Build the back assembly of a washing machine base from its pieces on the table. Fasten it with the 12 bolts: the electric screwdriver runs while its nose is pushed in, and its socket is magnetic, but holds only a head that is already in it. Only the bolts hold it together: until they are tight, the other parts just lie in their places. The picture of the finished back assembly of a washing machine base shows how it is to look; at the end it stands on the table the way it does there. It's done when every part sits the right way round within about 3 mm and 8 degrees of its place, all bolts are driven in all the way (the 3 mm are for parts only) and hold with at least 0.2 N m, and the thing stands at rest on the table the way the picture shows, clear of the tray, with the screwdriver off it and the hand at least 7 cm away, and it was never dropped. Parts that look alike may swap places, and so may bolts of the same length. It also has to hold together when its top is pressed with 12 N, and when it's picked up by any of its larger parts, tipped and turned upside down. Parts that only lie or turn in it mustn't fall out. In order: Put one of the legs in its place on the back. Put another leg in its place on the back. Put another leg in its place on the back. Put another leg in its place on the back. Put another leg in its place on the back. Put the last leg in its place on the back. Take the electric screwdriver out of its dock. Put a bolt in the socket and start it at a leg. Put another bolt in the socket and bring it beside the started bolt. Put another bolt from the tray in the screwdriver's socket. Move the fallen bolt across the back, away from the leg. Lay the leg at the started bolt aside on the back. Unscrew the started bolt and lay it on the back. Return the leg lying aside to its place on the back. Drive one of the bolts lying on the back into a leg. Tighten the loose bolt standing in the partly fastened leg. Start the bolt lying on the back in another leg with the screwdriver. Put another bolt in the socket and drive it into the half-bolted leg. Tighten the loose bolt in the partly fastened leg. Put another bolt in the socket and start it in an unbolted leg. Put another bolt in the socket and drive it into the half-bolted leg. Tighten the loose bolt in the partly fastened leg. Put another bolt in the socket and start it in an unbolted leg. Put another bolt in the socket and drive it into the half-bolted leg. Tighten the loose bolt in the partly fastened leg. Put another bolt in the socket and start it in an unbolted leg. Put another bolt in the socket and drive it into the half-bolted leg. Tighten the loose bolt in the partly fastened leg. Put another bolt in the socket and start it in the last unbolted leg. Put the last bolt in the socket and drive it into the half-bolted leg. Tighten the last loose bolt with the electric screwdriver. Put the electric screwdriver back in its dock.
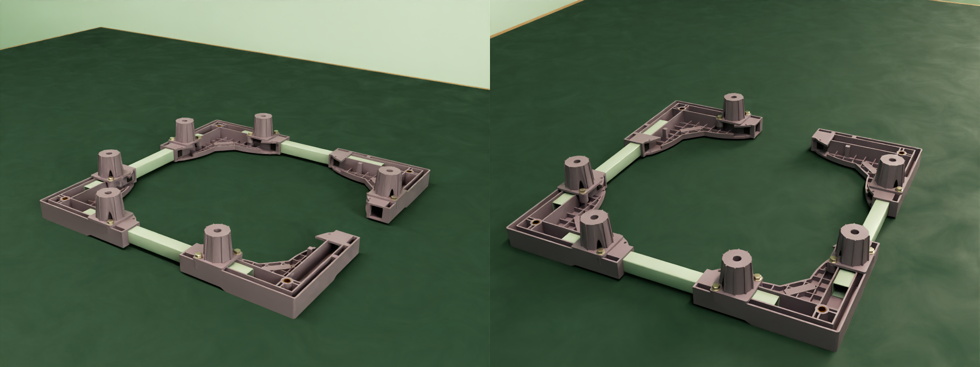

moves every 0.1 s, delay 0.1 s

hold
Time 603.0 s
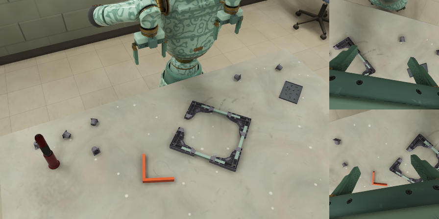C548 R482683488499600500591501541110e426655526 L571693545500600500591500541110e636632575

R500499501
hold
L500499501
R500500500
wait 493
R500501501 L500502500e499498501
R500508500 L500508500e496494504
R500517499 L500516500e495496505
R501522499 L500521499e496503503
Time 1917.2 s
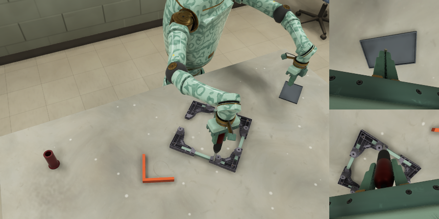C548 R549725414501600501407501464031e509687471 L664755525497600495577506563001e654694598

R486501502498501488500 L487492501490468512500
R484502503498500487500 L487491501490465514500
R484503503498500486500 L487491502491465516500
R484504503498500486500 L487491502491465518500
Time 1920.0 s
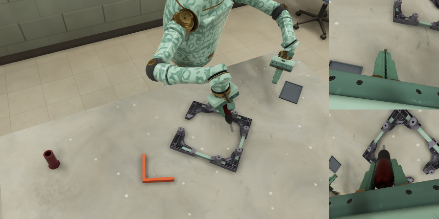C548 R561710441532594508419532452031e488686475 L637746518462561430412500548001e663708628

R534491532503493500500
R535490532503494501500
R535490531503494501500
R535491531503494500500
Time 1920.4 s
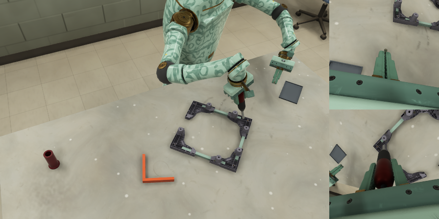C548 R576707454529594515423533445031e499687472 L637746518462561430412500548001e663708628

R534491531503494500500
R533491531503493500500
R532491531504493500500
R533492533504494500500
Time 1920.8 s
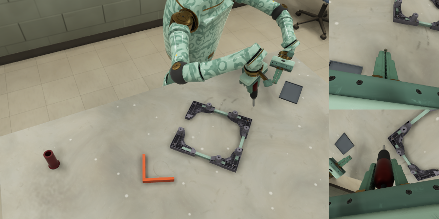C548 R592703468527594522429535439031e513686470 L637746518462561430412500548001e663708628

R533492532503494500500
R533492532503494500500
R533492532503494500500
R534492532503494499500
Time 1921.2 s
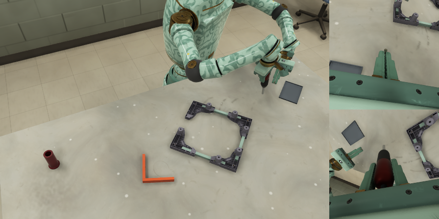C548 R606701482523593529434537435031e529684471 L637746518462561430412500548001e663708628

R533493531504494499500
R531495530504495499500
R527499526502496499500
R521504521502497499500
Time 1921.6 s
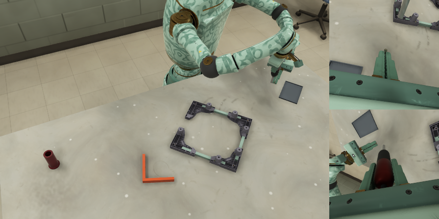C548 R621699495521591536440541431031e544682476 L637746518462561430412500548001e663708628

R513508515501498500500
R507510509501499500500
R503508506
R501506504
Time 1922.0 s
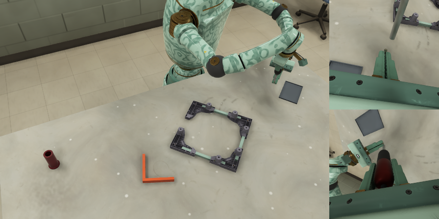C548 R626703501520591538442542430031e551684479 L637746518462561430412500548001e663708628

hold
R500499501
hold
hold
hold
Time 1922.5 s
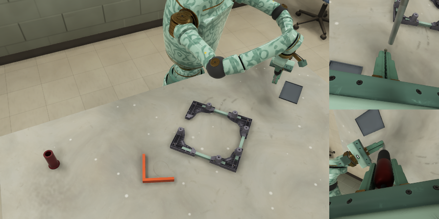C548 R627704502520590538442542430031e551686479 L637746518462561430412500548001e663708628

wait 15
R500499500
R501501501
R502502501
R503502502
R503502502
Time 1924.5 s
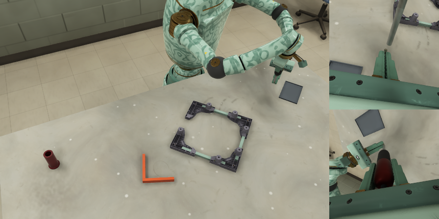C548 R628705502520590538442542430031e552686479 L637746518462561430412500548001e663708628

R502503502
R501502502
R500501502
R499501502
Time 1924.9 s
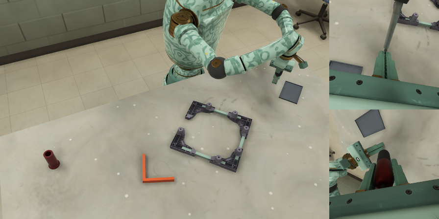C548 R629707502520590538442542430031e553688480 L637746518462561430412500548001e663708628

R499501502
R500499502
hold
hold
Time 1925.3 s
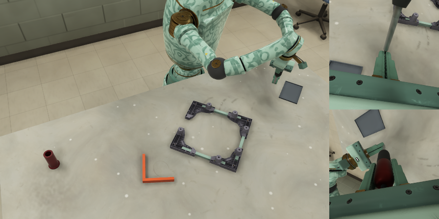C548 R629708503520590538442542430031e553688480 L637746518462561430412500548001e663708628

R498499501
R497499500501502500500
R498500499501506502500
R500499499503512505500
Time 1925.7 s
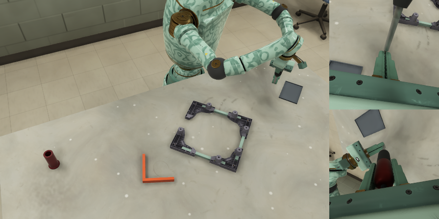C548 R629708503520590538441542431031e552688480 L637746518462561430412500548001e663708628

R502499500504519508500
R501498501505524510500
R500498502505526510500
R500498502506527510500
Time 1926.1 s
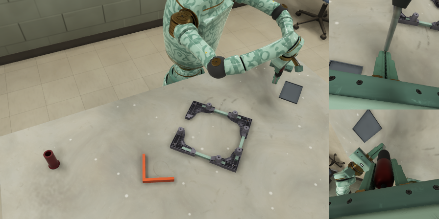C548 R629708503520591538421537452031e552686479 L637746518462561430412500547001e663708628

R500499501506527510500
R500498500506527510500
R499498500506527510500
R499498500506527510500
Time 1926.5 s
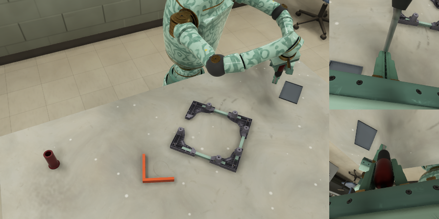C548 R629708503520591537404525492031e550682478 L637746518462561430412500548001e663708628

R500498500506527510500
R500498500506526511500
R500498500506527511500
R500498500506527510500
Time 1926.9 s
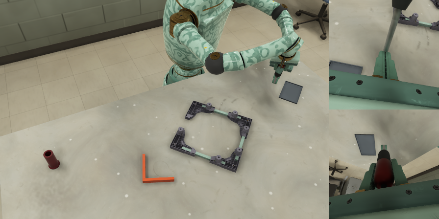C548 R629708503520590537406508533031e549679478 L637746518462561430412500548001e663708628

R499498500506527510500
R499499500506526510500
R499499500505524509500
R499499500504519508500
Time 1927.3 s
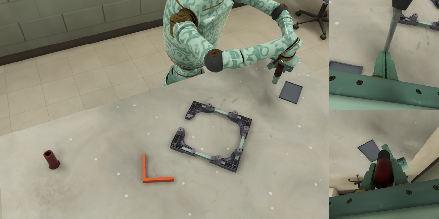C548 R629708503521590537427489568031e548675477 L637746518462561430412500548001e663708628

R499499500503514506500
R499499501502508503500
hold
R500498501500500501500
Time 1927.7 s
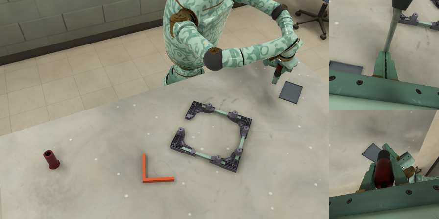C548 R629708503521590537445480581031e547674477 L637746518462561430412500548001e663708628

hold
R499499501500500500500
hold
hold
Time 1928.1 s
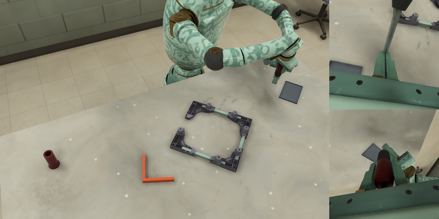C548 R630708503521591537446479581031e547673477 L637746518462561430412500548001e663708628

hold
hold
R499498500
hold
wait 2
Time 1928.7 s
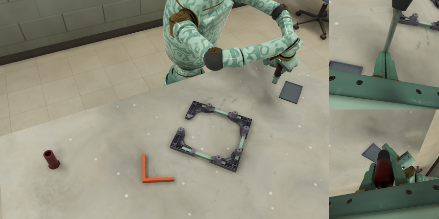C548 R629708503521590537446479581031e547674477 L637746518462561430412500548001e663708628

hold
hold
hold
hold
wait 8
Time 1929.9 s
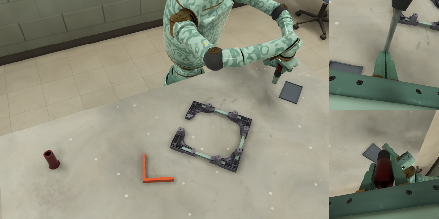C548 R629708503521591537446479581031e547674477 L637746518462561430412500548001e663708628

hold
hold
hold
hold
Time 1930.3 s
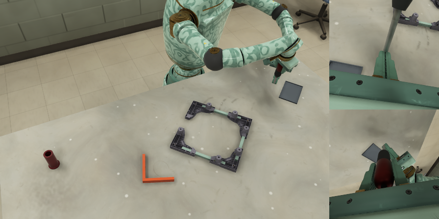C548 R629708503521591537446479581031e547674477 L637746518462561430412500548001e663708628

L500500500500500499540
L500500500500500499540
L499499501500500500530
hold
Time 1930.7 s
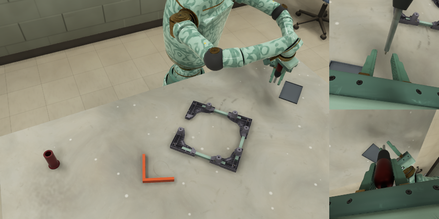C548 R629708503521591537446479581031e547673477 L637746518463561430412500548041e663708628

hold
hold
hold
R499496500 L501497502
R498493498 L502495506
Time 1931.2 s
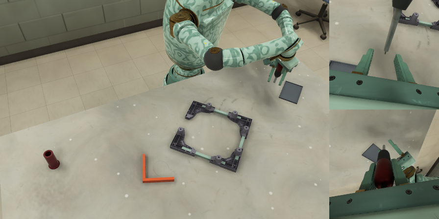C548 R629708503521591537446479581031e547673477 L637746518462561430412500548046e663708628

R494489493500502501500 L505491512500501499500e505491511
R489487487500505502500 L508487517500502497500
R484489481500509504500 L511487521501506491500
R479493474500513506500 L513490524501511485500
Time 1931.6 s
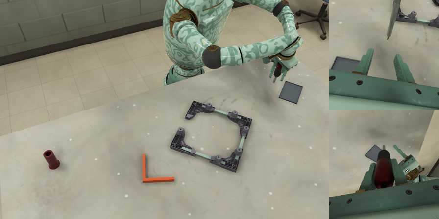C548 R626704499520591536451478584031e545671477 L640742524463563431413504550046e665705632

R474497469500516508500 L515493527502517479500
R471500467499518509500 L517496528504522475500
R471501466499519509500 L516497528505525473500
R471501464499519509500 L517497529506527474500
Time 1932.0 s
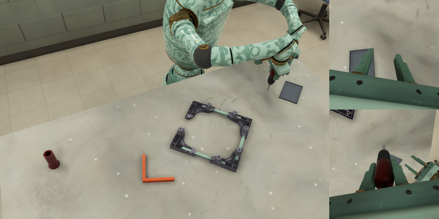C548 R615704485517594530476474594031e536668474 L647739535469576443435527571046e667698638

R471501464499520509500 L517497530507529475500
R471499466498520508500 L518497530508530476500
R471500467498520507500 L517496530509531479500
R471501466498520507500 L517495530510532480500
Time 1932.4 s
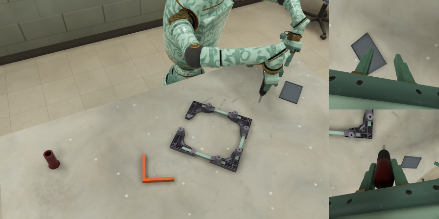C548 R603704469513596523509475597031e527666472 L655738548480591463483534593046e669691640

R472502466498520507500 L517495530511532482500
R471502466498520507500 L517495530512532484500
R471502466497520506500e486495500 L516495529512531487500
R471502466497520506500 L515495526512529489500
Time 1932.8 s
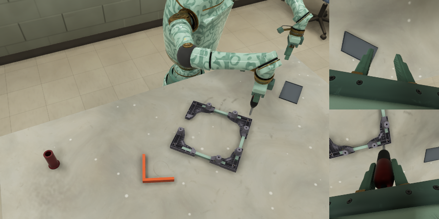C548 R590706454509598517540481589031e519665472 L663735560492598485536517592046e669685641

R471502467497521506500 L512495520510522492500
R471502467496521505500 L507497513507515495500
R470503466496520504500 L503499507504508498500
R469503467497520504500
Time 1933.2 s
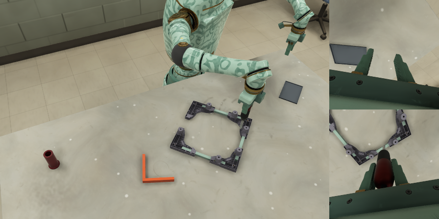C548 R578708438505599510568489573031e514664472 L667734568499600498562502578046e669681641

R470503467496521504500
R471502468495521504500 L500499500
R473504471496518503500
R477507475497515502500
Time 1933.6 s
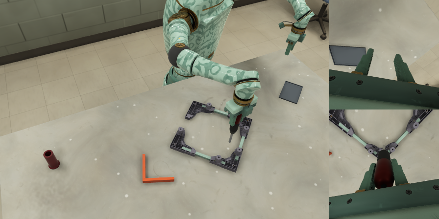C548 R565710424502600503587497549031e511665472 L668734568499600499563501578046e669681641

R484510483497511502500
R492512491498506501500
R497510497499503500500
R499507500
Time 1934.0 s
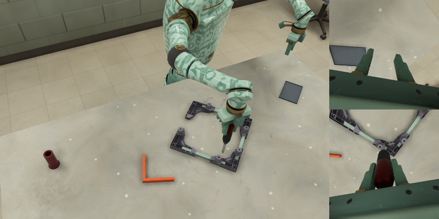C548 R559715417500600500593500536031e510667471 L668734568499600499563501578046e669681641

R500503501
R500500501
hold
hold
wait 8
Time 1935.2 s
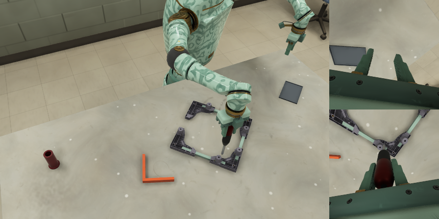C548 R559717417500600500594500535031e510668471 L668734568499600499563501578046e669681641

hold
hold
hold
hold
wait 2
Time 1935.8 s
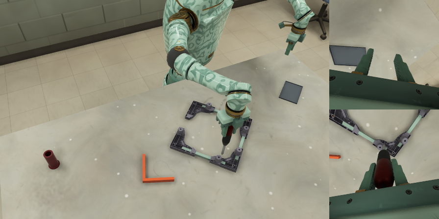C548 R559717417500600500594500535031e510668471 L668734568499600499563501578046e669681641

hold
hold
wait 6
R500498500
R500500499
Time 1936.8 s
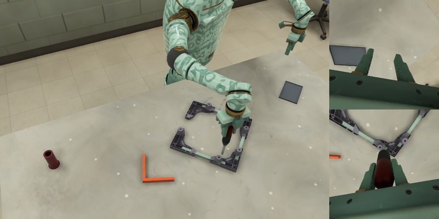C548 R559717417500600500594500535031e510668471 L668734568499600499563501578046e669681641

R501501498
R501502497
R501502498
R500503499
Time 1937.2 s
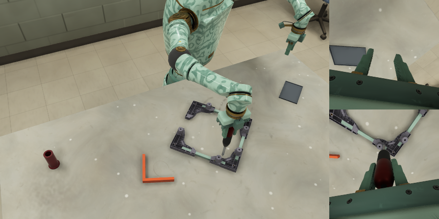C548 R559718416500600500594500535031e511669471 L668734568499600499563501578046e669681641

R499503500
R499503501
R499503501
R499504501
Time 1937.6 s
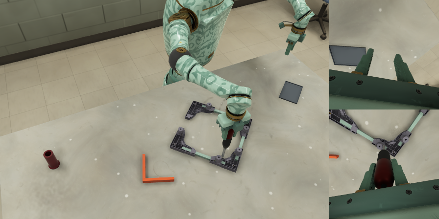C548 R559720415500600500594500535031e512670471 L668734568499600499563501578046e669681641

R499504500
R500503500
R500502501
R500502501
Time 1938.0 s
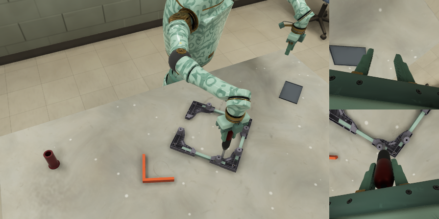C548 R559722415500600500594500535031e512671471 L668734568499600499563501578046e669681641

R499502500
hold
hold
hold
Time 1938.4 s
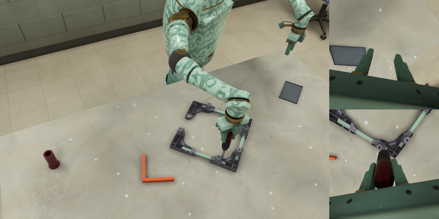C548 R559724415500600500594500535031e511671471 L668734568499600499563501578046e669681641

hold
hold
hold
hold
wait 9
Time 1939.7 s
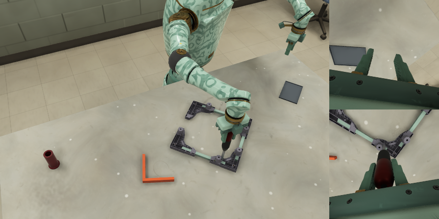C548 R559724415500600500594500535031e511671471 L668734568499600499563501578046e669681641

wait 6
R500498501
hold
hold
hold
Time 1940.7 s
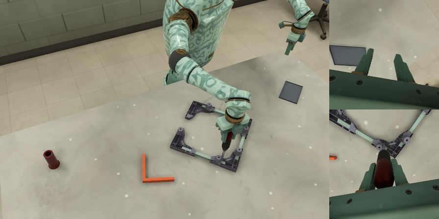C548 R559724415500600500594500535031e512671471 L668734568499600499563501578046e669681641

R499498501
hold
R499498500
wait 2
R501499501
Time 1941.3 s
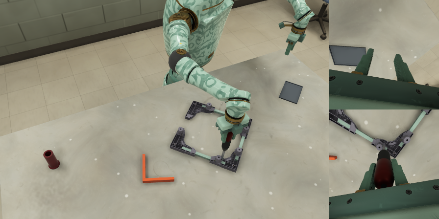C548 R559724415500600500594500535031e511671471 L668734568499600499563501578046e669681641

hold
R500498502
R499498502
hold
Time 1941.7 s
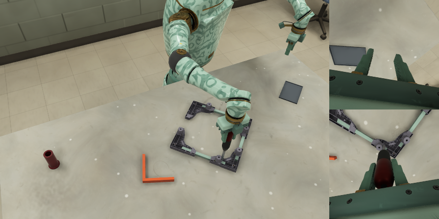C548 R559724415500600500594500535031e512671471 L668734568499600499563501578046e669681641

R499498500
hold
R500499500
hold
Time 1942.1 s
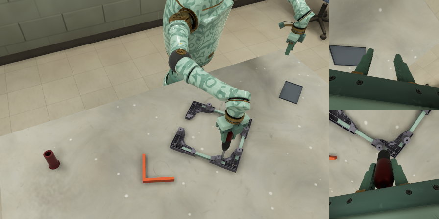C548 R559724415500600500594500535031e511671471 L668734568499600499563501578046e669681641

R500498501
hold
hold
hold
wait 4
